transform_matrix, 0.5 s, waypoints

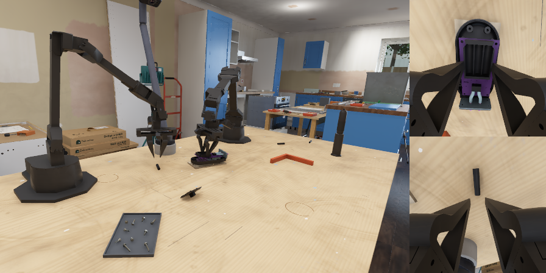R 119 -139 48, 0 0 -100, -49 -87 0, 22. L 231 22 52, -6 -4 -100, -94 35 4, 38. Camera 836 -689 337, -64 74 -23, 75 66 4
right matrix: 0.870 -0.492 0.002 0.119 -0.492 -0.870 0.002 -0.139 0.001 -0.003 -1.000 0.048; gripper: 0.022
left matrix: -0.347 -0.936 -0.063 0.231 -0.936 0.350 -0.044 0.022 0.063 0.043 -0.997 0.052; gripper: 0.038

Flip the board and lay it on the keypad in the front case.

right matrix: 0.871 -0.492 0.003 0.119 -0.492 -0.871 0.003 -0.139 0.001 -0.004 -1.000 0.048
left matrix: -0.348 -0.936 -0.056 0.233 -0.935 0.351 -0.054 0.020 0.070 0.034 -0.997 0.052; gripper: 0.033
